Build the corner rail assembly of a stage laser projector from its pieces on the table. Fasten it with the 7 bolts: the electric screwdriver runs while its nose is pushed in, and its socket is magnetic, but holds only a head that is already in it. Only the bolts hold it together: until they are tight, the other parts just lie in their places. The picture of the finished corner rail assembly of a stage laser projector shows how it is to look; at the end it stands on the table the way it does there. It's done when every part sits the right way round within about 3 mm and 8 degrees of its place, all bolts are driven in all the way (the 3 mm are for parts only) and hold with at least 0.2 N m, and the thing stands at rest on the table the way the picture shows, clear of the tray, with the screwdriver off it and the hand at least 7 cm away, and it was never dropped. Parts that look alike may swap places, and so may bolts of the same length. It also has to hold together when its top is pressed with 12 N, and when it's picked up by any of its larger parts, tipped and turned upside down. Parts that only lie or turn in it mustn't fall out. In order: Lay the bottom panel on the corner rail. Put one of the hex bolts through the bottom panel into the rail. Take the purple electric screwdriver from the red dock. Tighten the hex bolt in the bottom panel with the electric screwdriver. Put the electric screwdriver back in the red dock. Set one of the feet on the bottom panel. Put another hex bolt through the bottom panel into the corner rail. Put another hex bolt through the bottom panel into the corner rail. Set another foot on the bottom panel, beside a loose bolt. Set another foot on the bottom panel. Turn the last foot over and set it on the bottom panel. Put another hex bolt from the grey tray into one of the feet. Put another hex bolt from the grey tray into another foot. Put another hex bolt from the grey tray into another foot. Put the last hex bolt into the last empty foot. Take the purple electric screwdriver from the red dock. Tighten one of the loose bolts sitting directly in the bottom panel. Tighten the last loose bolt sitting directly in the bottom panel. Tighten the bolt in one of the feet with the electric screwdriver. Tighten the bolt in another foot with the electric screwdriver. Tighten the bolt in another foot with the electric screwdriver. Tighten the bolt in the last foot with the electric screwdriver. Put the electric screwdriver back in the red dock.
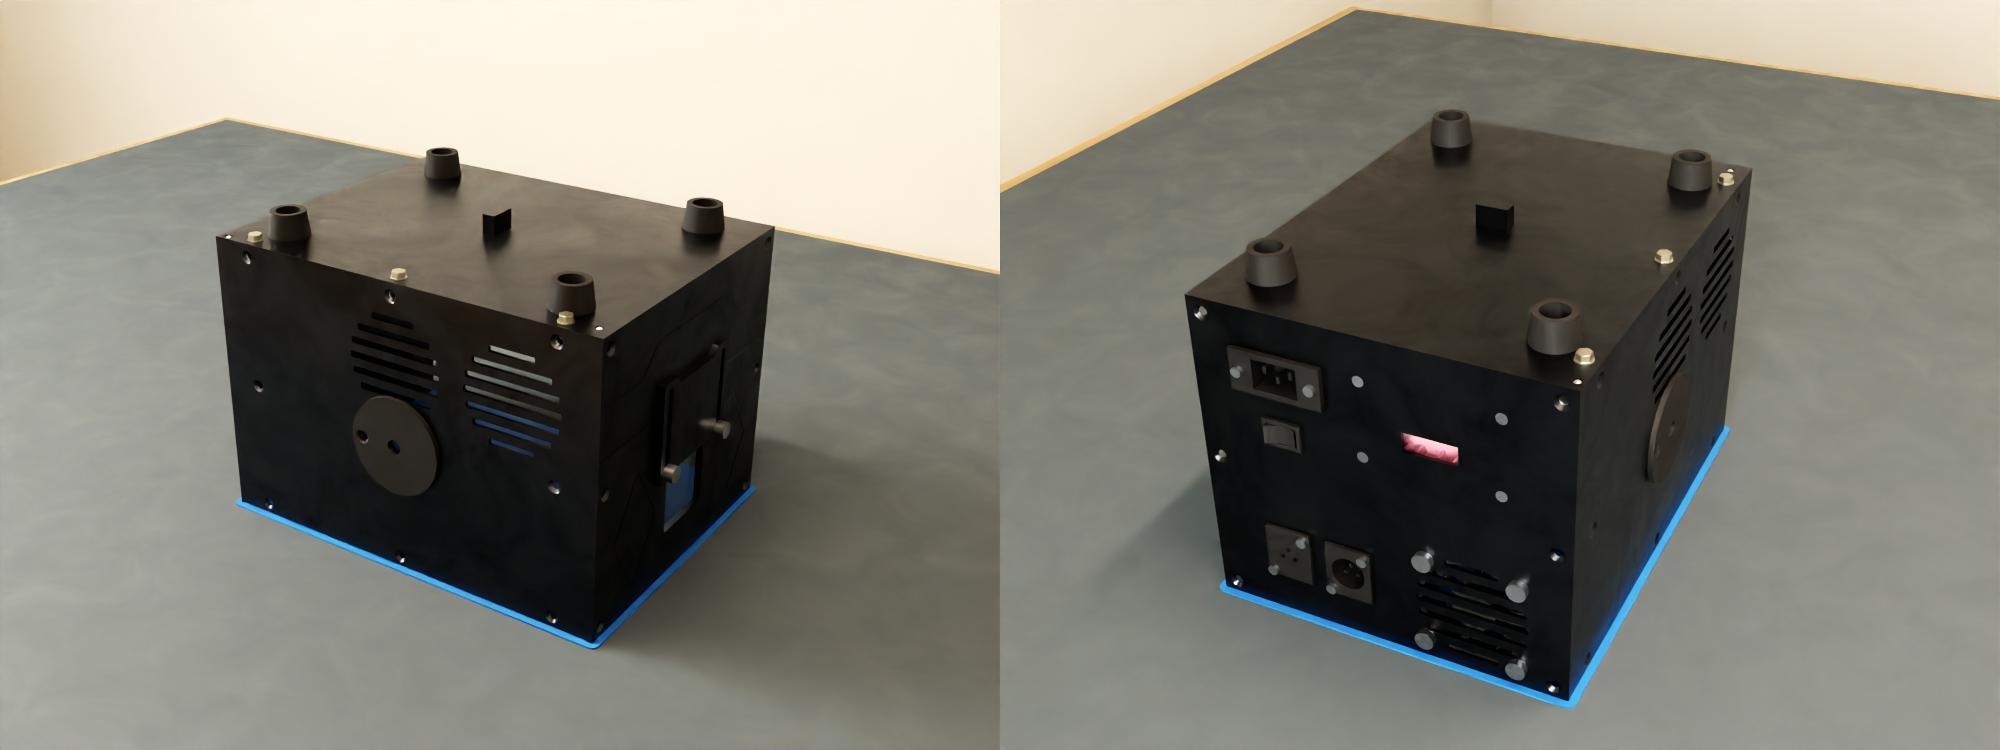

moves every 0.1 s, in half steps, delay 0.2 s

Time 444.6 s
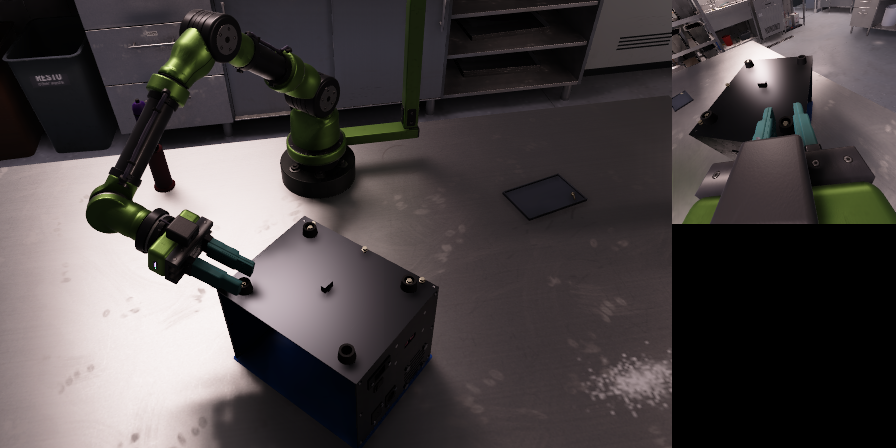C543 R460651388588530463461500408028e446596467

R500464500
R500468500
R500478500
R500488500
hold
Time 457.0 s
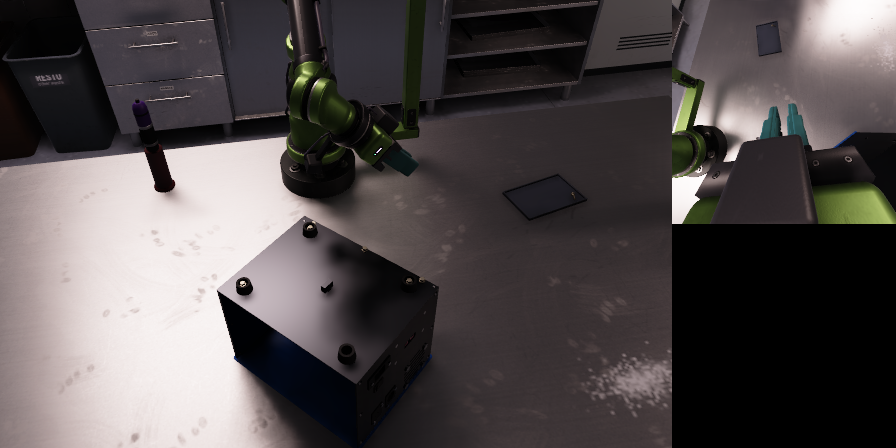C543 R525642440561574528542500409014e479573496

R577540551489472514500
R576542549489472514500
R576542549488472513500
R578540548488472513500
R578540548487474511500
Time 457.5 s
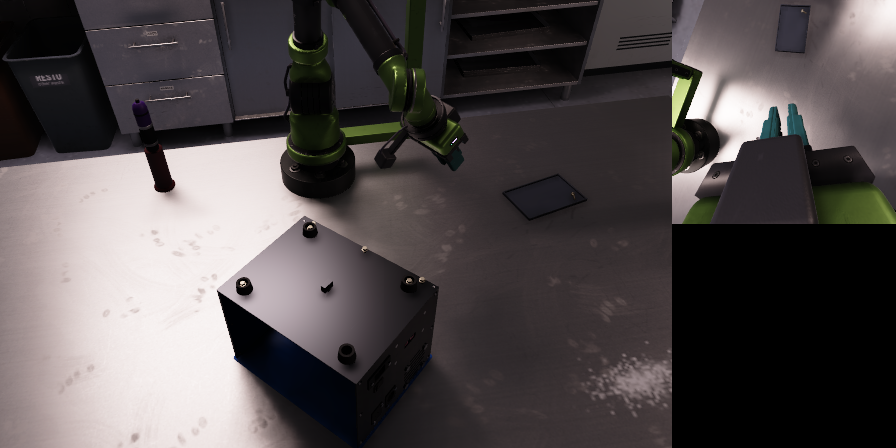C543 R546653455540585535565501424014e484573495

R580540547486474512500
R581540547485472510500
R581542547485472510500
R580544545484472508500
R579542541484472508500
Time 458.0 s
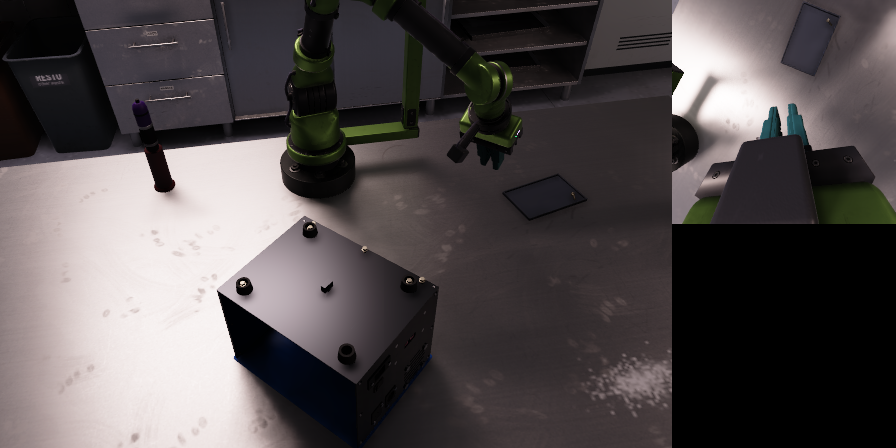C543 R568664468521592532583500444014e493577485

R579542541486474507500e579534488
R577544542485474505500
R577546542482472504500
R578544539482472504500
R580542538481472503500
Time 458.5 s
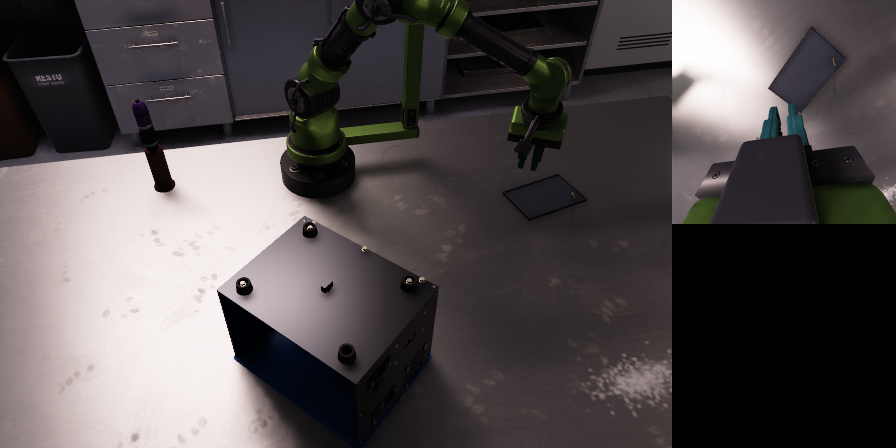C543 R590676480507597521595501467014e514586479

R580540540481474503500
R579540541483474502500
R573542539484474499500e568568524
R559540529487478500500e554568509
R533534513491490500500e531550496
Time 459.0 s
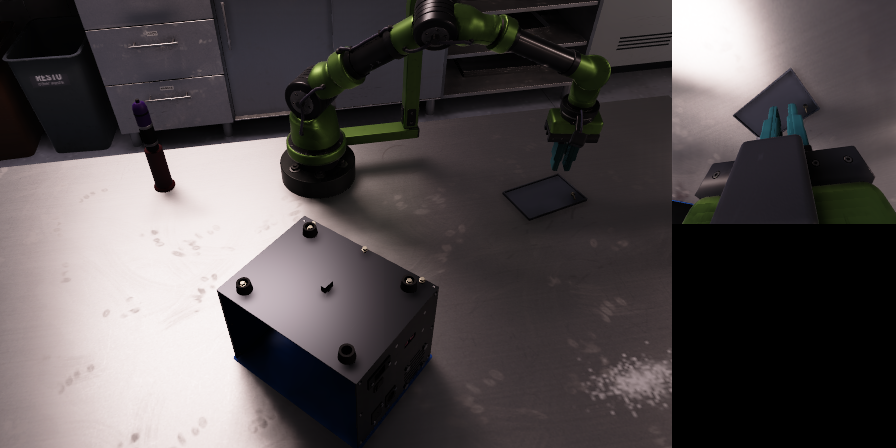C543 R612688492500600506600500493014e537602485

R512526501
R503514496499500498500
hold
hold
hold
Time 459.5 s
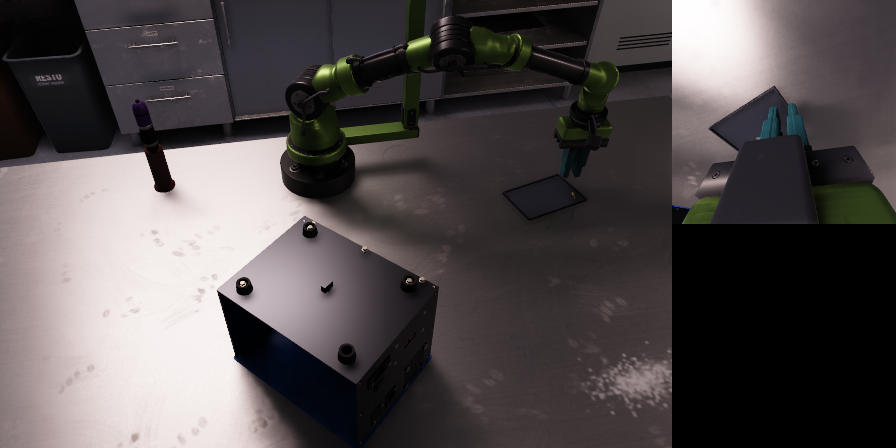C543 R618695495500600500600500501014e545613486

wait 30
R499500498
R500502496
R500506491
R501510484500498500500
R502512477
R501514475
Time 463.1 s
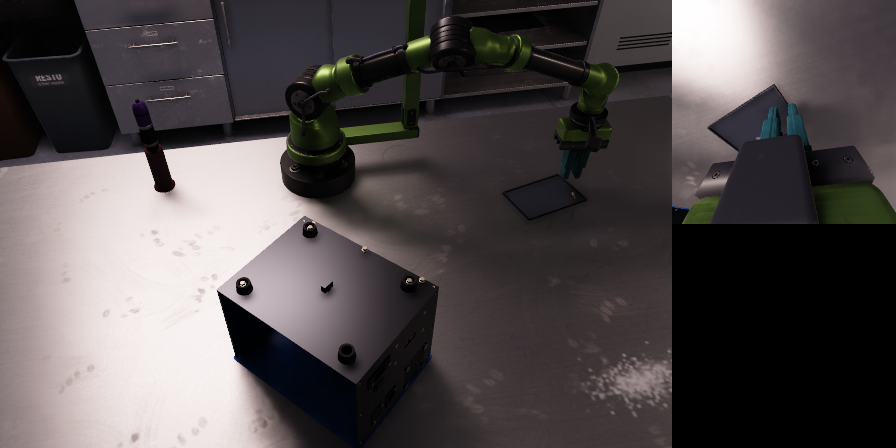C543 R618696494500600500600500501014e545613485

R500514478
R501514484
R502512490
R501510497500498500500
R500508500
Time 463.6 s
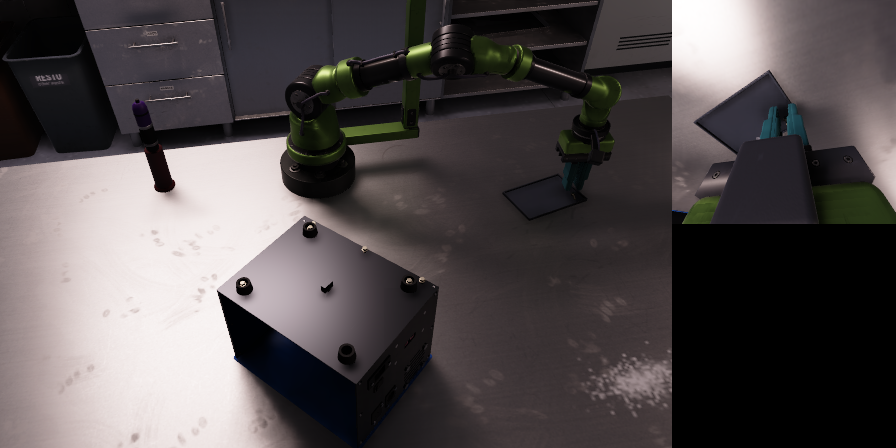C543 R618699488500600500600500501014e545615483

R500506500
hold
R500500500500500500486
hold
hold
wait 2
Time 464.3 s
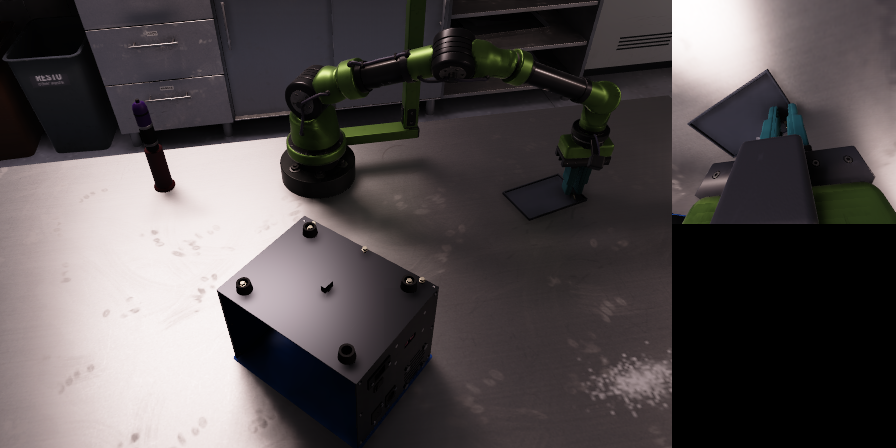C543 R618701488500600500600500502014e546616482

hold
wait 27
R500498500
R500492500
R496480497
R493466495503502501500
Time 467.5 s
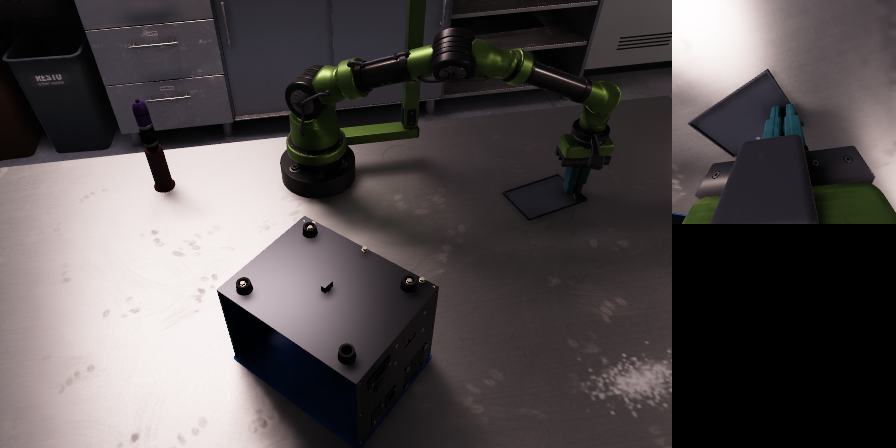C543 R618701488500600500600500502008e546616482

R486452485509504500500
R474438470515504499500
R467430461521504501500
R462426454523506502500e453474454
R461424453525506501500
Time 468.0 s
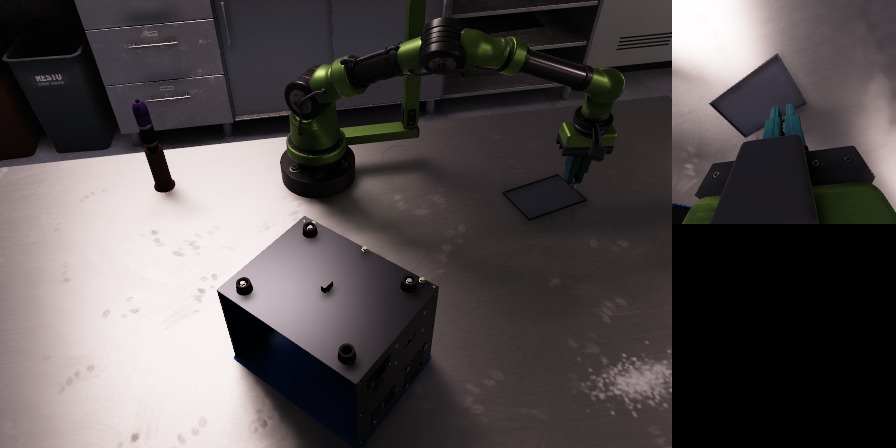C543 R614688483501600508600499500008e540610479

R459422453524506499500
R459420453524508499500
R458420452524508499500
R456420453524506499500
R457422454524506499500
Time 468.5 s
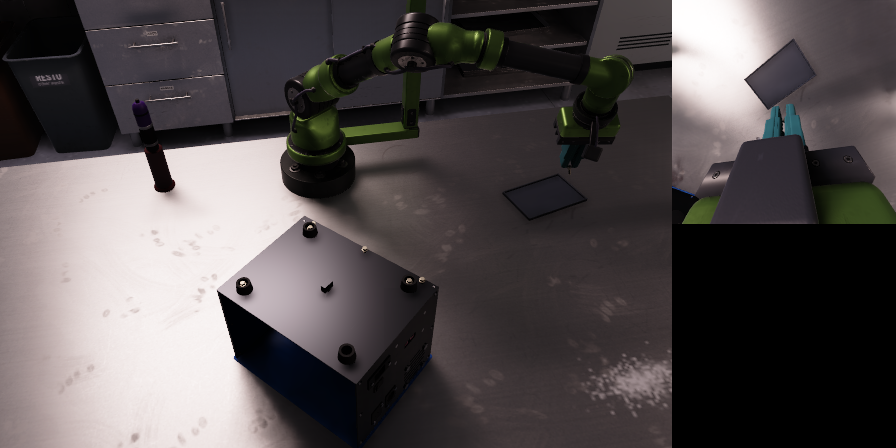C543 R603666470503595531600499493008e527603468

R459424453524506499500
R459426453524508499500
R454434449523512497500
R450444445521516498500
R445454440521520496500
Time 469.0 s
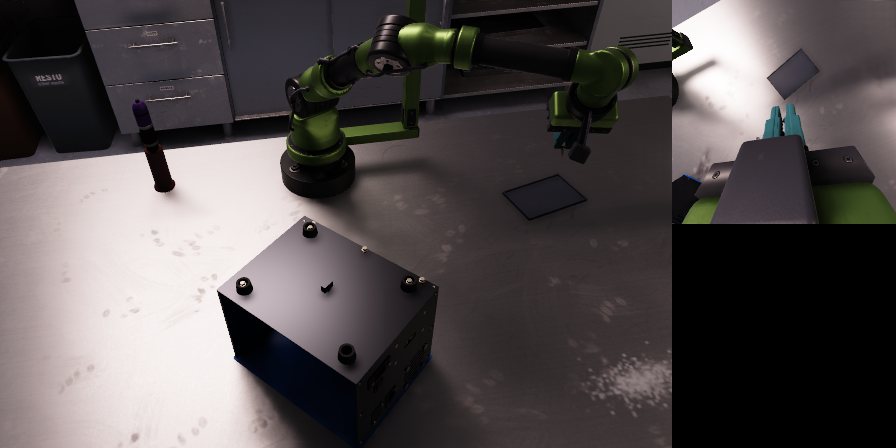C543 R591645457508586551599500486008e518601462

R441462440520522495500
R437470440518526496500
R433480437516530496500
R432486436515536495500
R431492434513538494500
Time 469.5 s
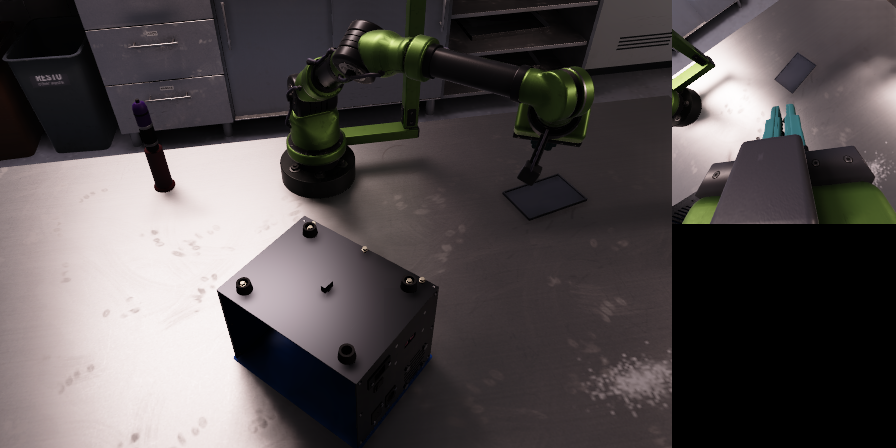C543 R575634440524574562593500464008e505600456

R432496431513538494500
R432498431512538492500
R431498429511540490500
R429498426511540490500
R431498425510538488500
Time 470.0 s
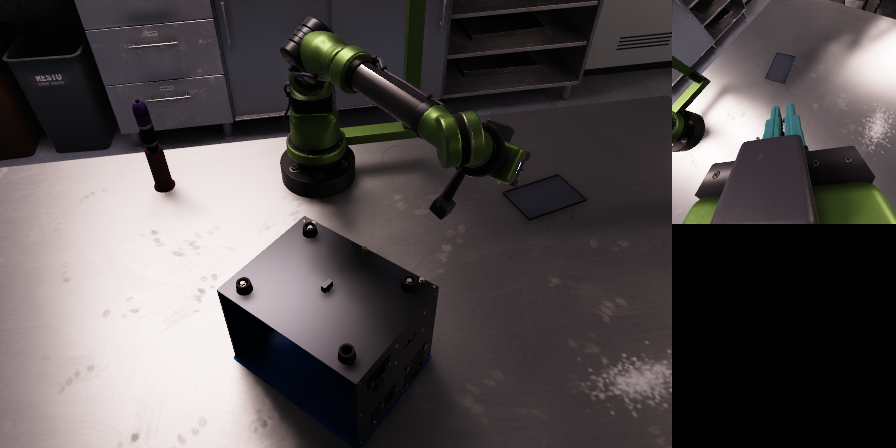C543 R556632422551564557575500433008e486597454

R432498427510538488500
R430496428507540487500
R427496425507540487500
R426498423505540488500
R428502424504540487500
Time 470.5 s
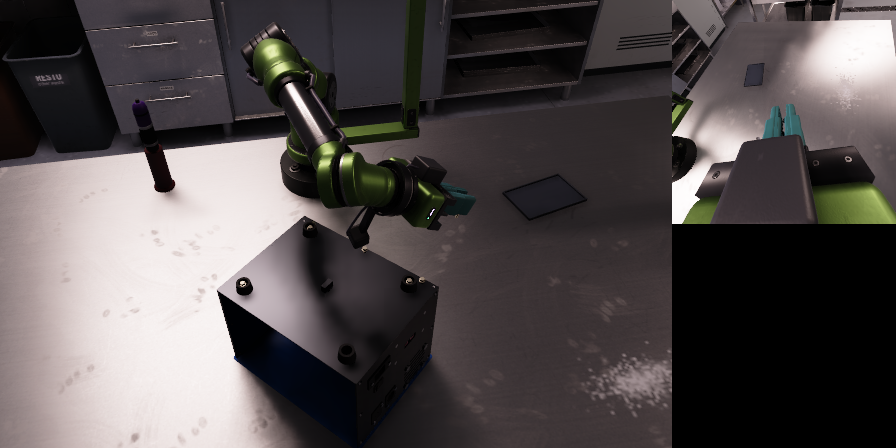C543 R537631401576552538545500411008e471598453

R428506424503538487500
R428510422501536488500
R429516421500536491500
R431520420501536493500
R432526422501534493500
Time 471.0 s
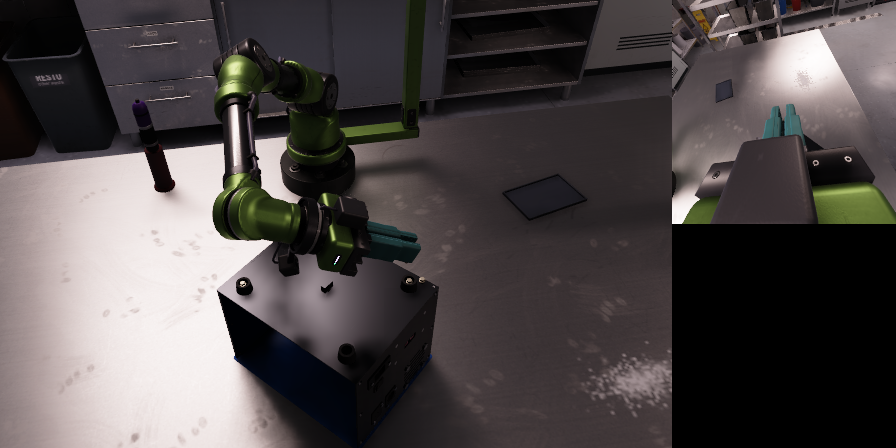C543 R517633380590542510510500401008e459603452

R433532424499534494500
R443534435497528495500
R458532452498522496500
R477528471
R492522488500504500500
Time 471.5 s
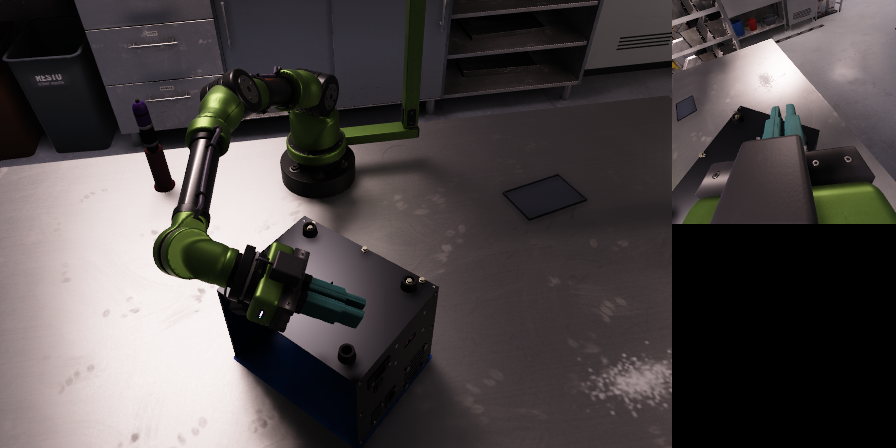C543 R499641361592536483481500402008e453613448

R501514497
hold
hold
hold
hold
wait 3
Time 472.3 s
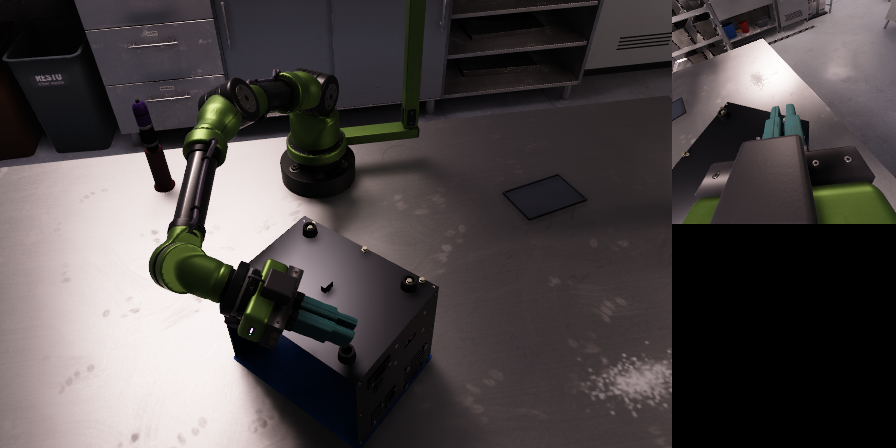C543 R497645358591536479478500402008e452616447

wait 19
R498502501500502500500
R496510500
R495514498
R495516498501500502500
R497512499
R500510500
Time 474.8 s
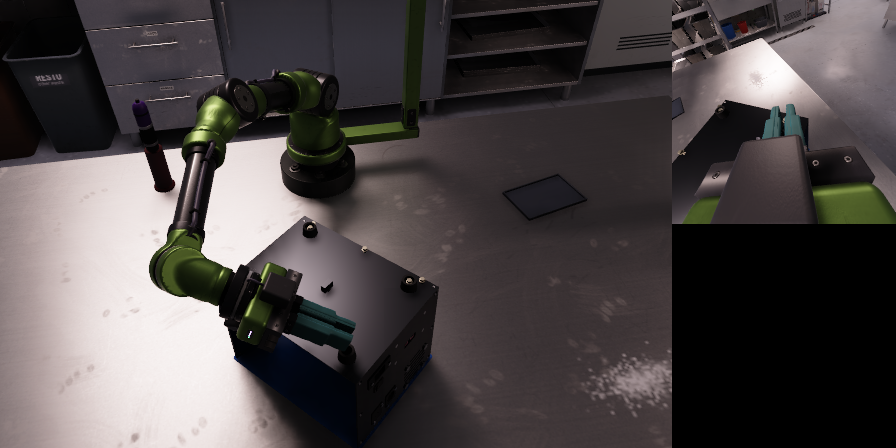C543 R497647358591536479477500403008e451616447

R500508500
R500504500
R500502500
R500504500
R500504500
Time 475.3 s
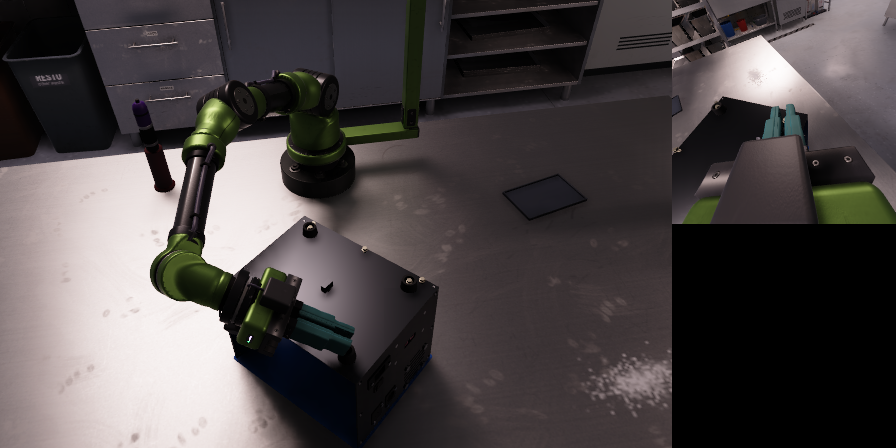C543 R496649358590537479477500403008e451617447

R501504502
hold
R502502499
hold
R502502499
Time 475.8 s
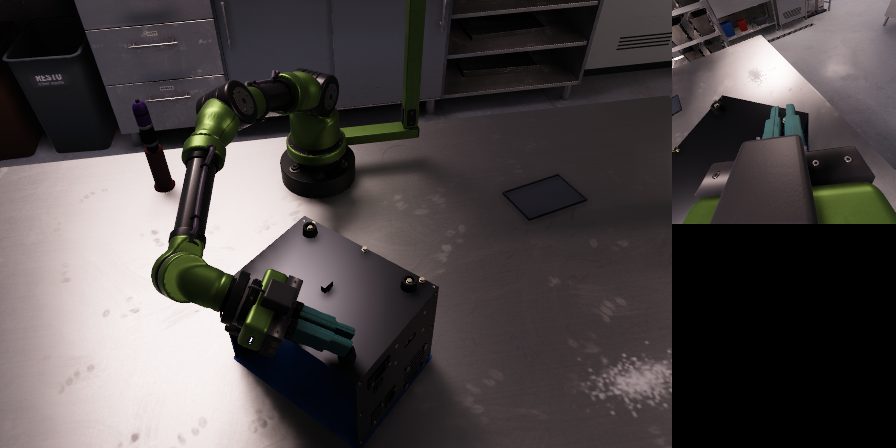C543 R497650358590537479477500403008e451617447

R502502499
R504502498
R504502500
hold
R502500499
R502500499
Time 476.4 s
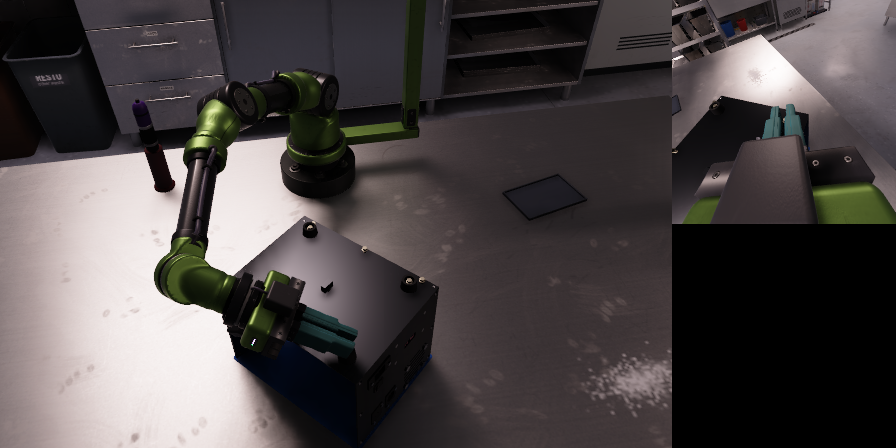C543 R497650358590537479477500403008e451617447

R503500501499500498500
R501500502499500494500
R496500502498500492500
R495502503498500492500
R496500502498500492500
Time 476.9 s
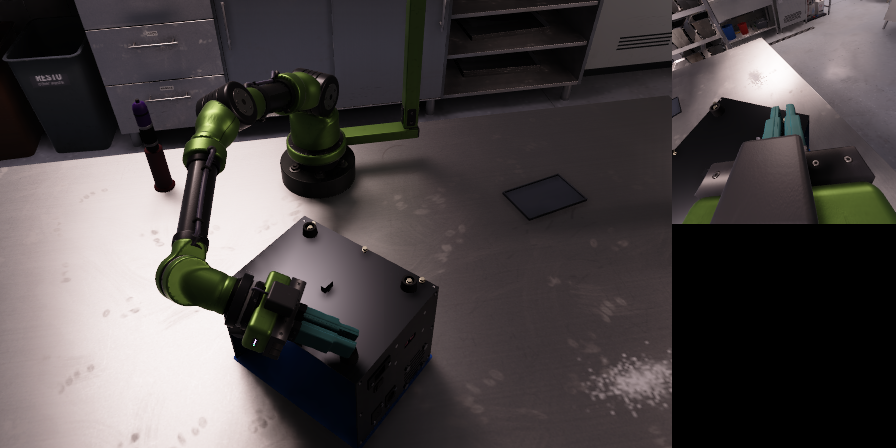C543 R498650358591534479477500403008e451618447

R498498501
hold
hold
hold
hold
hold
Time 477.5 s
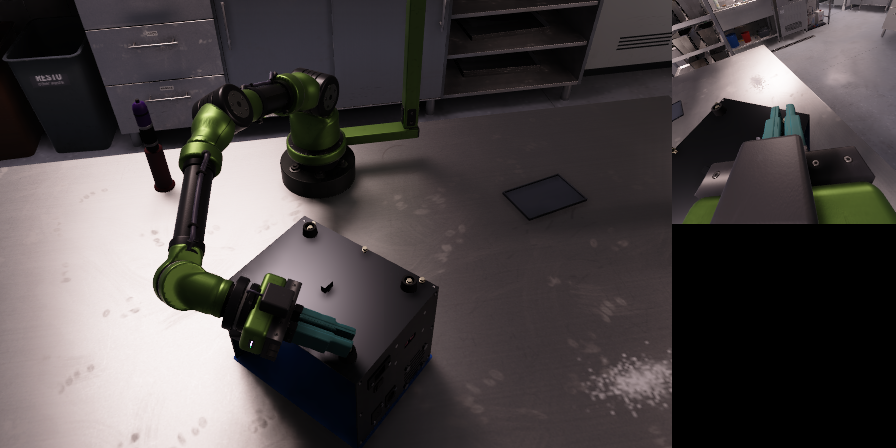C543 R497650358593530478477500403008e449619447

R500500500500500500522
hold
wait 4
R500502500
R500506500
R500508500
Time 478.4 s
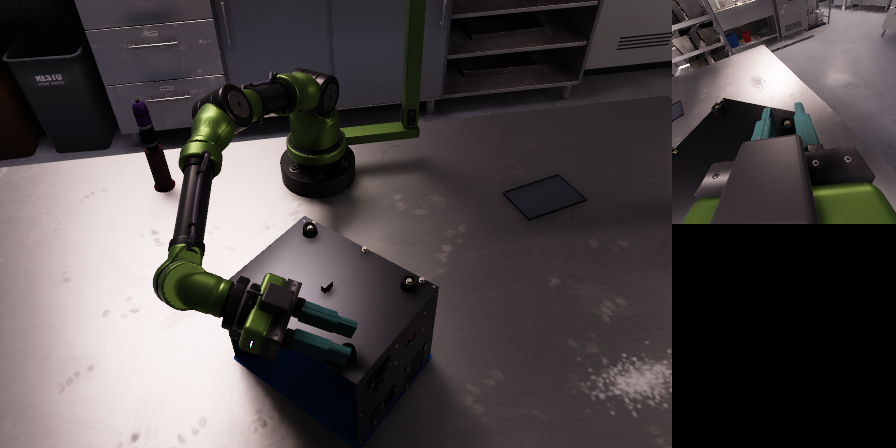C543 R497650358593530478477500403030e449619447

R500506500
R500504500500500500487
R502502499
hold
R501500502
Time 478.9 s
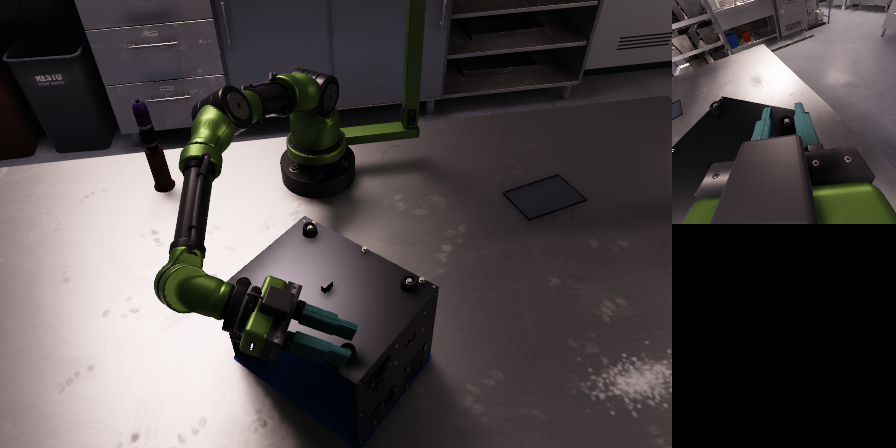C543 R497652358593530478477500403030e449619447

hold
R498498501
hold
R497500499
R498500496
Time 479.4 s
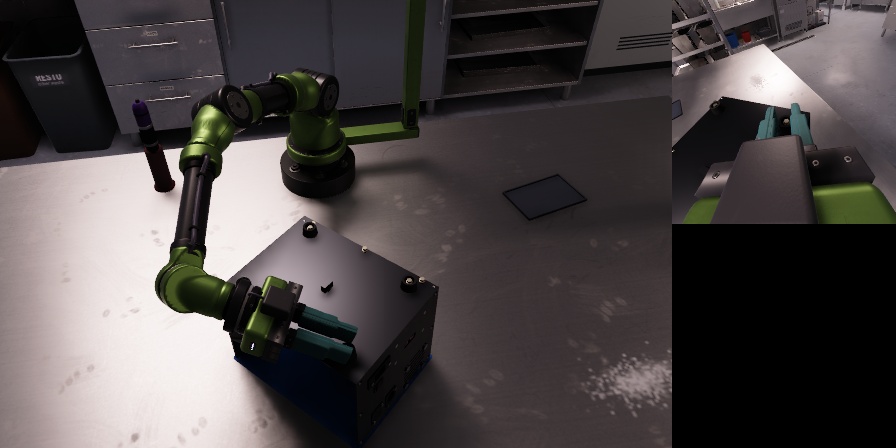C543 R497652358593530478477500403021e449619447

R503500496
hold
R504498500
R504498503
R500500504
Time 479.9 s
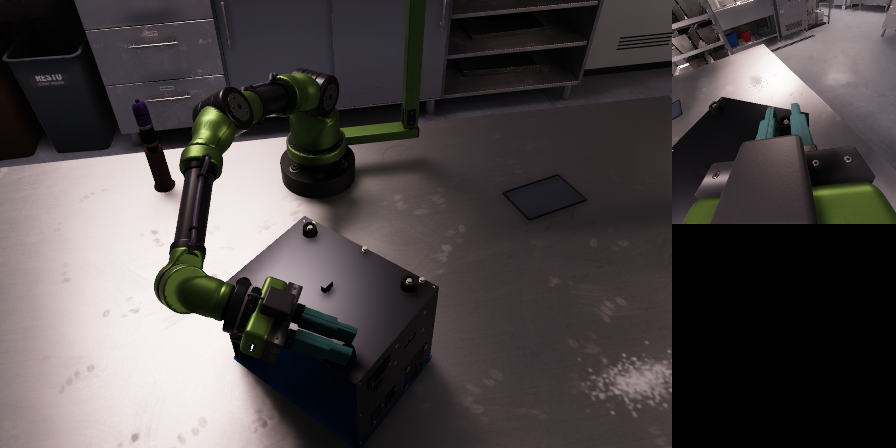C543 R497652358593530478477500403021e449620447

hold
R498500501
hold
R497502499
R499502498500500500514
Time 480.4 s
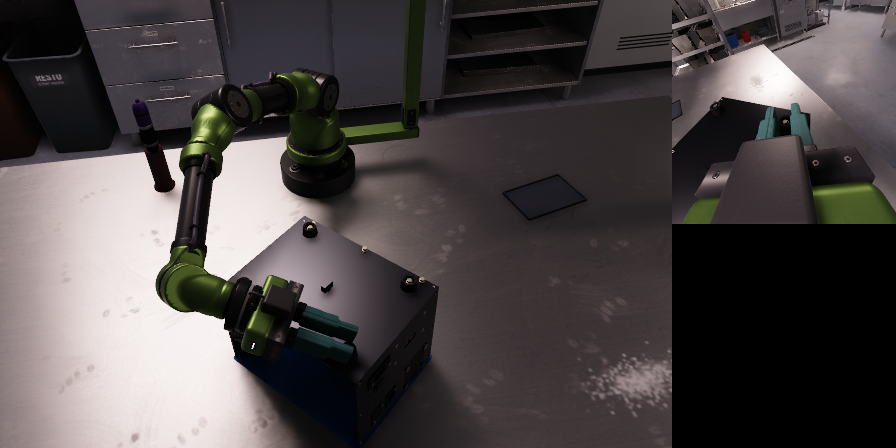C543 R497651358593530478477500403021e449619447

R502500499500500500507
hold
R500500500
R500498500
R498492501
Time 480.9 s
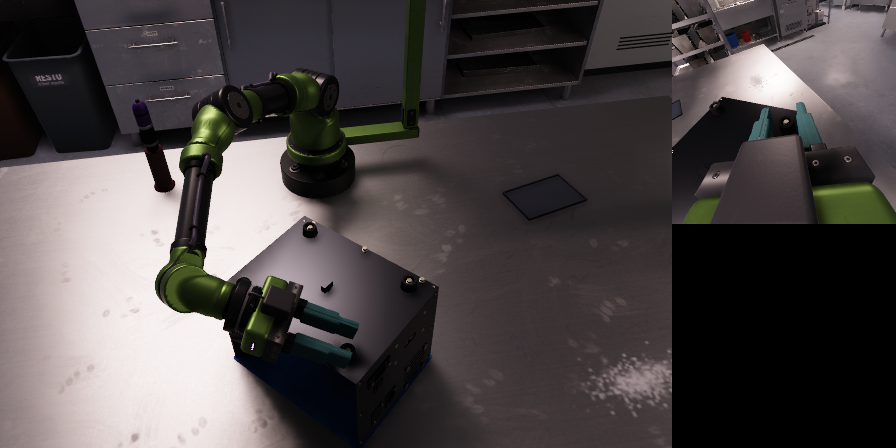C543 R497651358593530478477500403032e449619447

R498482501
R498470501
R500464500
R501470497
R499482498
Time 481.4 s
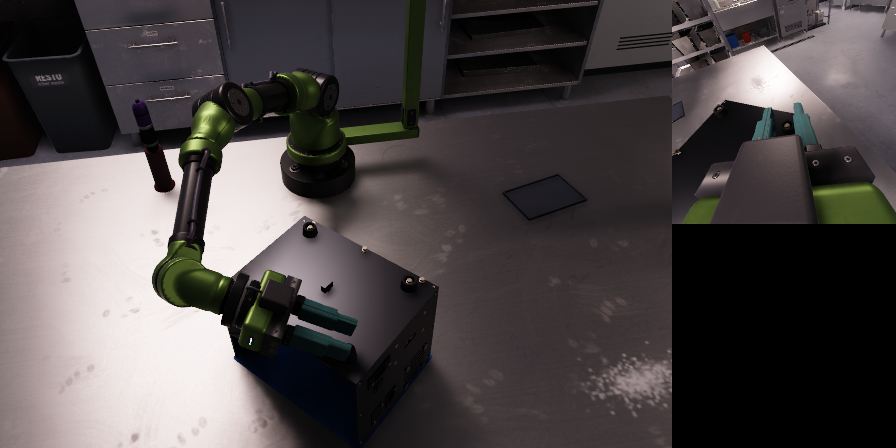C543 R497648358593530478477500403028e449618447

R500492500
hold
hold
hold
hold
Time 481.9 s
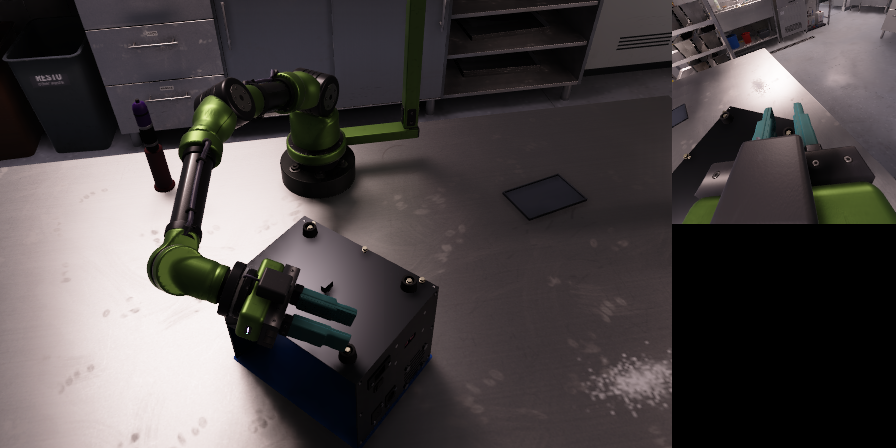C543 R497643358593530478477500403028e450616448

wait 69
R500500500500500500540
R494498505501500502540
R483496515502502504540
R465490529502504508540
R450486543502504513540
R436484552504504516530
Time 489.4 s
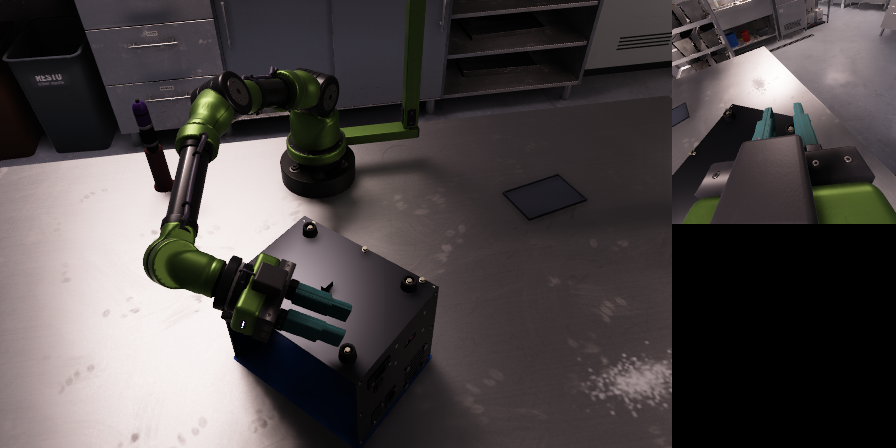C543 R494643360592532477476501403033e449614449

R426484557506506517500
R422482563506506517500
R419482567504506518500
R419484567507506519500
R419488567507506519500e516456546
